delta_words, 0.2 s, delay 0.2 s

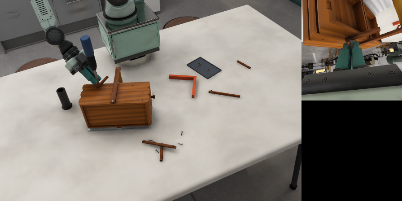R -276 733 869, 62 68 -39, 55 -2 83, 10. Camera 920, -5 70 71, 100 8 0

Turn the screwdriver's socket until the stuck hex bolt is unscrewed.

R up 1 near 2 tipnear 1 ccw 12 close 10
